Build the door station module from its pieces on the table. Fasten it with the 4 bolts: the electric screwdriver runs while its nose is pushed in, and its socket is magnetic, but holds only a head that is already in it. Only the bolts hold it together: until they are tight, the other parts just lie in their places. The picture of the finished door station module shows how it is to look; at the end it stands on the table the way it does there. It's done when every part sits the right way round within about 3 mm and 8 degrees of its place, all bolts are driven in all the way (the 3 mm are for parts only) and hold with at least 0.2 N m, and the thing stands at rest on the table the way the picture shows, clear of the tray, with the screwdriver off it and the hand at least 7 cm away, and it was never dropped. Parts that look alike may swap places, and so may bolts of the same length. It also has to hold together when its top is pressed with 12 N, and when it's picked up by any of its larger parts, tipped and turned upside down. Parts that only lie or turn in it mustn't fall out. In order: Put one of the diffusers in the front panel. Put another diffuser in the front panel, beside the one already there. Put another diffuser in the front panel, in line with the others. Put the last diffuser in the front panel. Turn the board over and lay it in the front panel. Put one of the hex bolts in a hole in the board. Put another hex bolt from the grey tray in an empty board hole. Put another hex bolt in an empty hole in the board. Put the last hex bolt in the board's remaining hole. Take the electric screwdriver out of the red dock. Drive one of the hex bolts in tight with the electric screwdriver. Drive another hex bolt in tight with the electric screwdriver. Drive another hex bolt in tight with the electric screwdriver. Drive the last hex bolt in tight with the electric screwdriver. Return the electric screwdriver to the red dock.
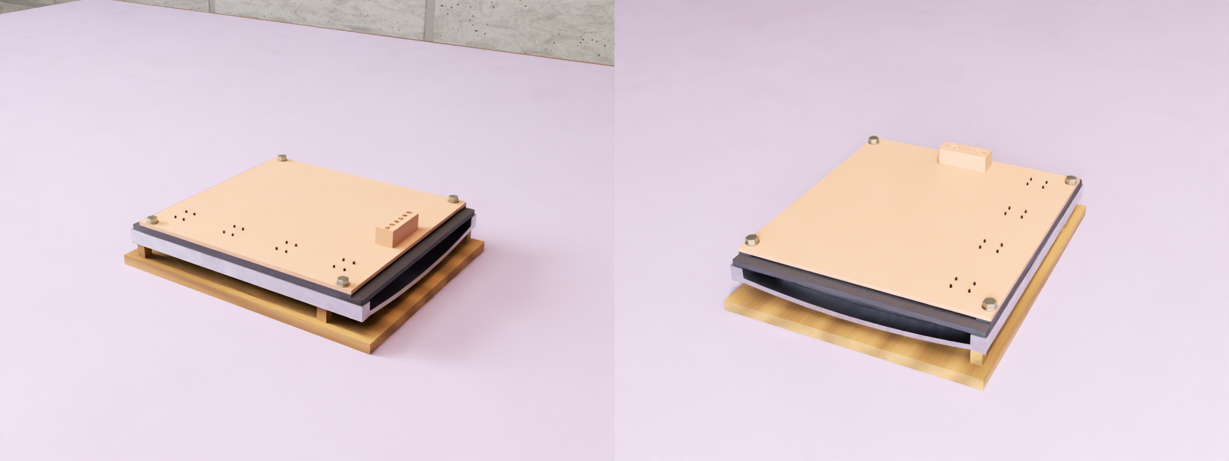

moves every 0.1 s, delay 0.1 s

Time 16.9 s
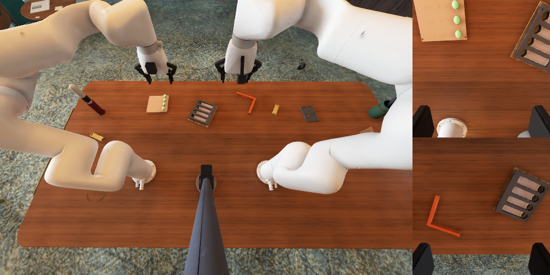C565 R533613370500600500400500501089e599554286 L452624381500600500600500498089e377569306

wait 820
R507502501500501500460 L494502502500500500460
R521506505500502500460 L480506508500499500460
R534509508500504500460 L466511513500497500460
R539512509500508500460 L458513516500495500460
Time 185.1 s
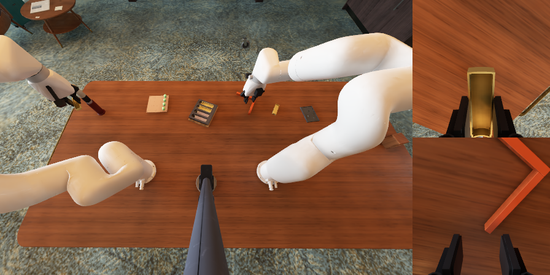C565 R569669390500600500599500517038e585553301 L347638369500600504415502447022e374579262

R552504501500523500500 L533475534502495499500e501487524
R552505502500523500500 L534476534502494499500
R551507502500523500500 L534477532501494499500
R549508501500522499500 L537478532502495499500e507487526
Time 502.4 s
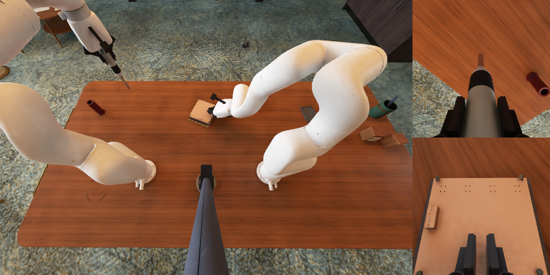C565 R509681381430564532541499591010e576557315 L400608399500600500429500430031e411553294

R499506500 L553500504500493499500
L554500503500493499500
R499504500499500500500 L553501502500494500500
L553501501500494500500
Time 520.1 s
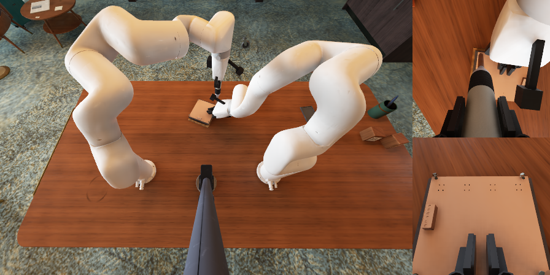C565 R509682381430564532541500591010e575558317 L519638393500600500472500404031e447561316

hold
hold
hold
hold
hold
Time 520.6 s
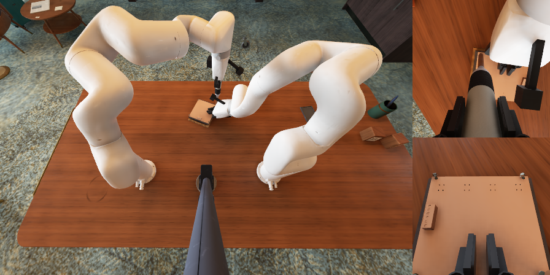C565 R509682381430564532541500591010e575558317 L519638393500600500472500404031e447561316

hold
hold
hold
hold
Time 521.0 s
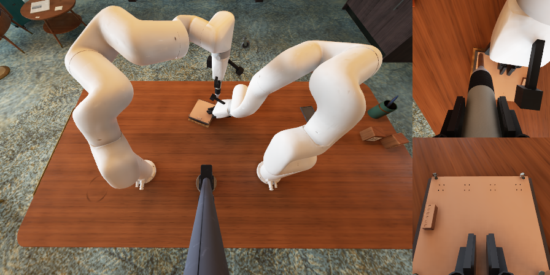C565 R509682381430564532541500591010e575558317 L519638393500600500472500404031e447561316

hold
hold
hold
hold
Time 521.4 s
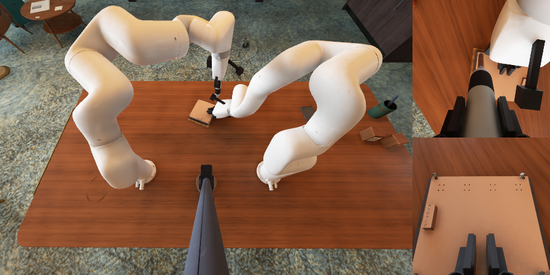C565 R509682381430564532541500591010e575558317 L519638393500600500472500404031e447561316

hold
hold
hold
hold
hold
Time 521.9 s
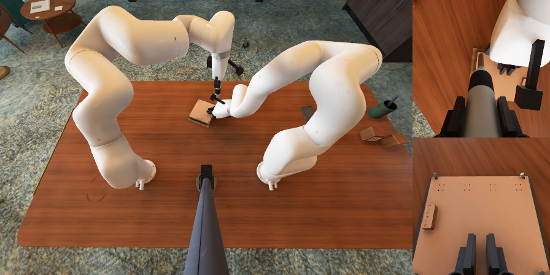C565 R509682381430564532541500591010e575558317 L519638393500600500472500404031e447561316

hold
hold
hold
hold
hold
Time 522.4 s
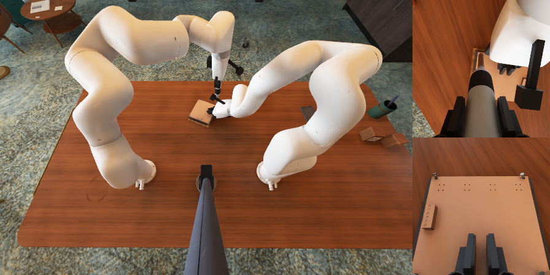C565 R509682381430564532541500591010e575558317 L519638393500600500472500404031e447561316

hold
hold
hold
hold
hold
